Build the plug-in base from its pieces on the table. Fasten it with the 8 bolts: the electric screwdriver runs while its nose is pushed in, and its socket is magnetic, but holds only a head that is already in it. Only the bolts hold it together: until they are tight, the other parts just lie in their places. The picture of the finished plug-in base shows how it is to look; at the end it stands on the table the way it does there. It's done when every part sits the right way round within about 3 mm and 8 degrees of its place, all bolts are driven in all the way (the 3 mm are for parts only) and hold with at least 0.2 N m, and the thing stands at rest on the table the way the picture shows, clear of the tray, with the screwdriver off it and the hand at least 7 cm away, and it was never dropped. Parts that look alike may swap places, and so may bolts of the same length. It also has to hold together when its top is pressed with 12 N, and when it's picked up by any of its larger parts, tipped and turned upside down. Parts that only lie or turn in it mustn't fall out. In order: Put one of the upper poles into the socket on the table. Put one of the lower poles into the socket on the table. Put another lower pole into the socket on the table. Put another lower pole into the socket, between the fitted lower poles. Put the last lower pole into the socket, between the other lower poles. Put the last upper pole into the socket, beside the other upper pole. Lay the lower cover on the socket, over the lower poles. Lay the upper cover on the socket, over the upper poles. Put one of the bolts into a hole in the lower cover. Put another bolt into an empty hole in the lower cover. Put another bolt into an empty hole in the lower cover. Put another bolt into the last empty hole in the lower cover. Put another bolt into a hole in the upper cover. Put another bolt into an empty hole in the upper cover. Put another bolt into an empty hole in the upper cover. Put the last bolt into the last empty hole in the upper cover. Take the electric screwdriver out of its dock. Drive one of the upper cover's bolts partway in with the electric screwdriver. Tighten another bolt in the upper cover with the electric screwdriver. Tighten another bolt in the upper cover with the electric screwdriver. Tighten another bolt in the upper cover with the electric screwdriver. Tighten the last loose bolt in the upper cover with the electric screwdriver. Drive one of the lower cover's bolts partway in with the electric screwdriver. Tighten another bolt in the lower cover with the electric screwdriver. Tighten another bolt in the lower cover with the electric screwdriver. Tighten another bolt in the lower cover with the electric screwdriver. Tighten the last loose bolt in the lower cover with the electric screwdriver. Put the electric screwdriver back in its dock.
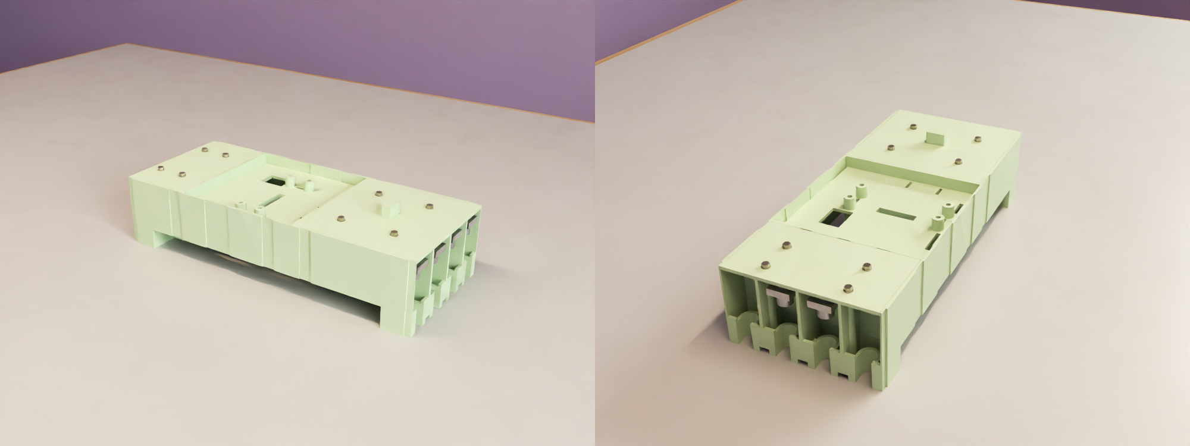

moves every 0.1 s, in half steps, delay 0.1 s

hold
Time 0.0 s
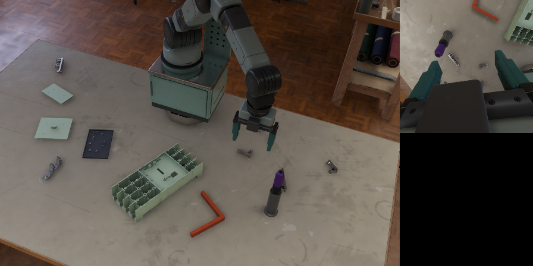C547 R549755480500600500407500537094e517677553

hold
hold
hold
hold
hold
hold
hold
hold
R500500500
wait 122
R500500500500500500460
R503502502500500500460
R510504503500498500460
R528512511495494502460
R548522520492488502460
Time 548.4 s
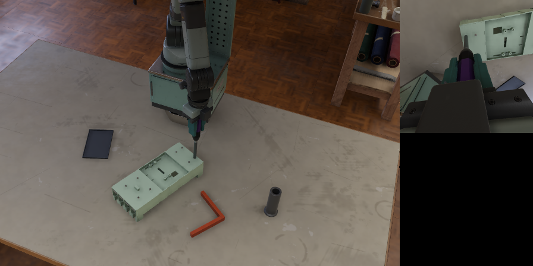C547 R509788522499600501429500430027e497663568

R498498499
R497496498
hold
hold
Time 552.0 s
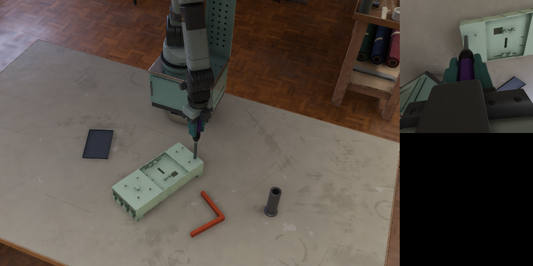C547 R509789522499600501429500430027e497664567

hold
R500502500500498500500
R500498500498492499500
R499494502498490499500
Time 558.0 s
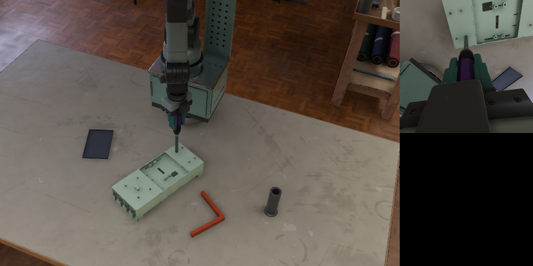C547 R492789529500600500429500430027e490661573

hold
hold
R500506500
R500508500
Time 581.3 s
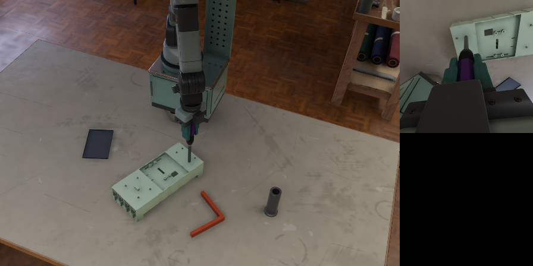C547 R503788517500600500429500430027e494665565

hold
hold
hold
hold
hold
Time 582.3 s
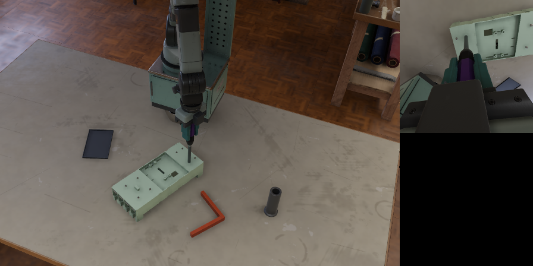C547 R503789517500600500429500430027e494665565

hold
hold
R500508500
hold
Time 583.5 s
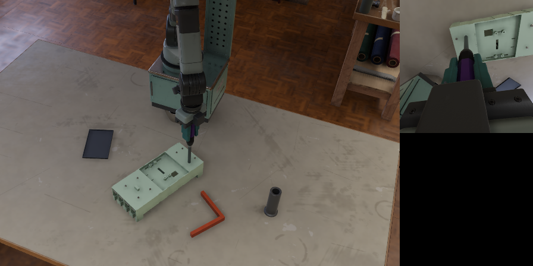C547 R504789517500600501429500430027e495665564

hold
R499506502
hold
R499508502
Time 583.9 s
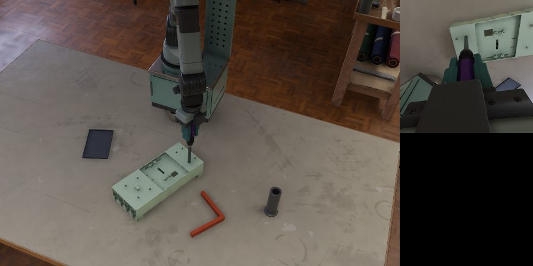C547 R504789517500600500429500430027e495665565

hold
hold
R500506500
hold
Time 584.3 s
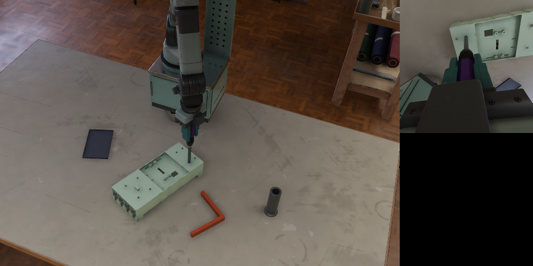C547 R503790517500600500429500430027e494665564

hold
hold
hold
R500508500
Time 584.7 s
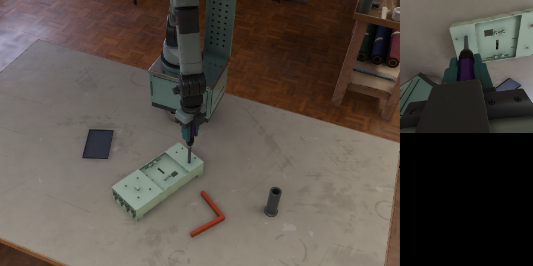C547 R503790517500600501429500430027e494665564

hold
hold
hold
R500508500
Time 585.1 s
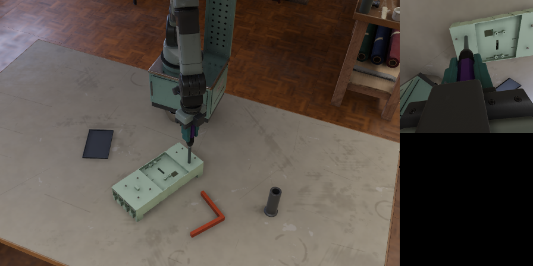C547 R503790517500600501429501430027e494666564

hold
hold
hold
hold
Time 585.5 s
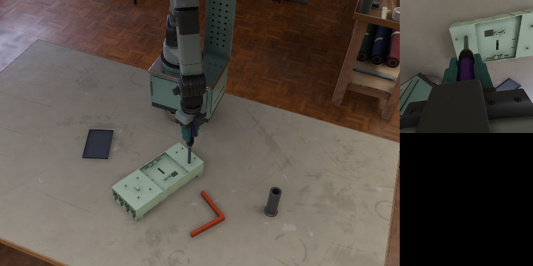C547 R504790517500600501429500429027e494666564

hold
hold
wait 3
R500504500498498499500
R499500502498492499500
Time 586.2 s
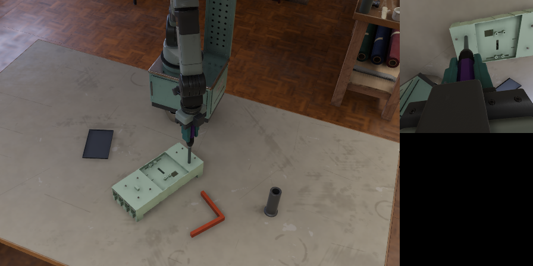C547 R503790517500600501429501430027e494666564

R499494502500490500500
R499492502
R500492500499498502500
R500490500
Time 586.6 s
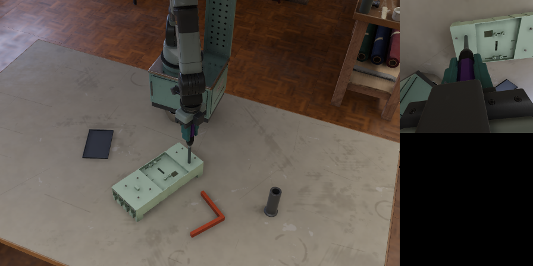C547 R503789517500600501432501427027e494665565

hold
hold
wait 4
R501496503
R501492503
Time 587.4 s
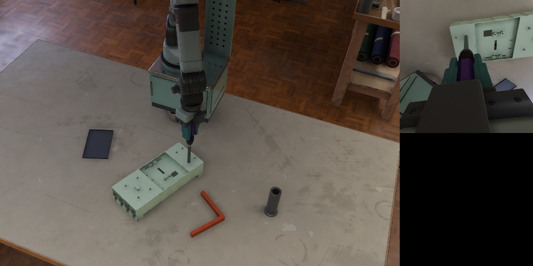C547 R503788517499600500432500426027e494665566

R503486504
R508482507501502498500
R518482517501506498500
R526488524500508500500
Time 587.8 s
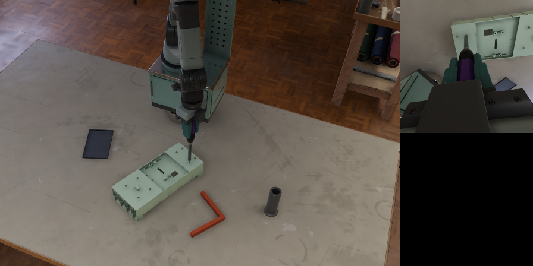C547 R504786518500600500432500427027e494663568

R522500522
R513508514500504500500
hold
R502502501
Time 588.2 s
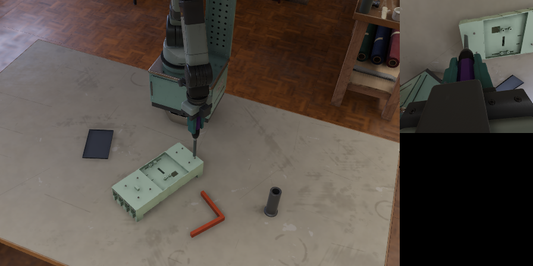C547 R508786522500600500429500430027e496662570

R501500498
hold
hold
hold
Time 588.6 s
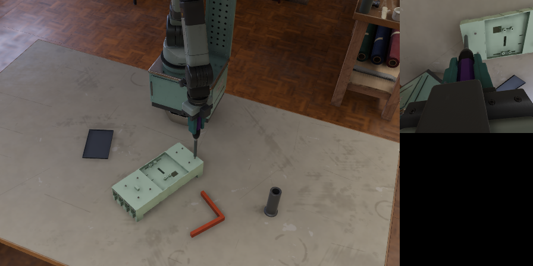C547 R509786522500600500429500430027e496662570

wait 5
R500500500
R500502500
R500506500
R500510500
R500510500
R500508500
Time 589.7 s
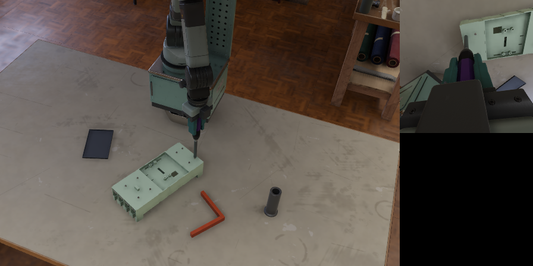C547 R509787522500600500428500430027e496663569

R500506500
R502506501
R502504501
R502506501
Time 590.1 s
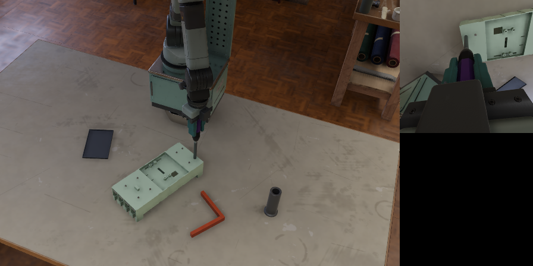C547 R509789522500600500428500430027e497664568

R500506500
R500508500
hold
hold
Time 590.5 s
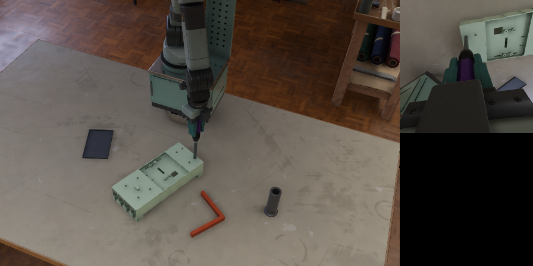C547 R509789522500600500429500430027e497664567

R501506503
hold
hold
R500506500
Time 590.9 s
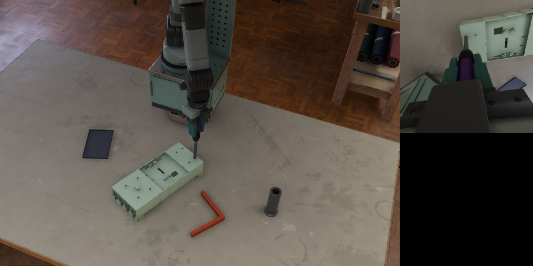C547 R509789522500600500429500430027e497664567

hold
hold
R500508500
hold
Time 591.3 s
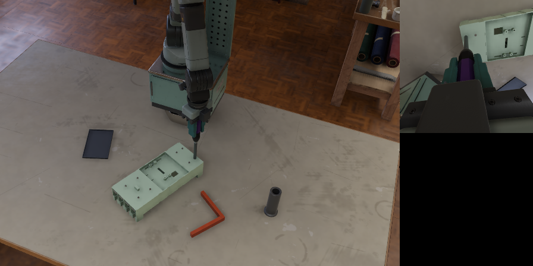C547 R509790522500600500429500430027e497664567

hold
hold
hold
hold
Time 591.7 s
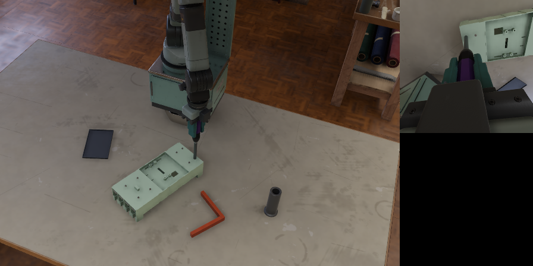C547 R509790522500600501429500430027e497664567

hold
hold
hold
hold
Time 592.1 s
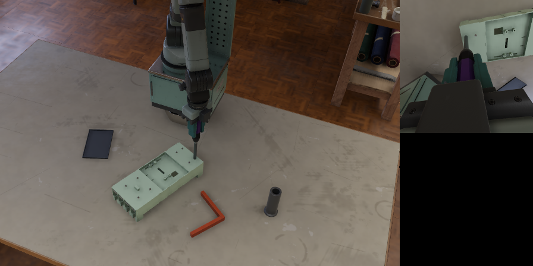C547 R509790522500600501429500430027e497664567

hold
hold
hold
hold
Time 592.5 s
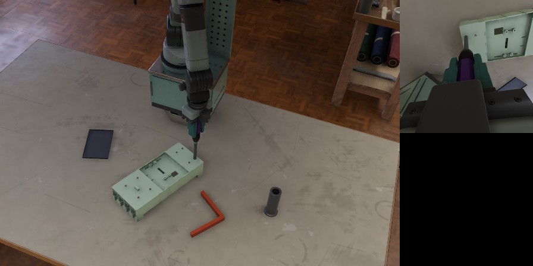C547 R509790522500600501429500430027e497664567

hold
R500504500500500500500
R500500500500492500500
R500496500500488500500
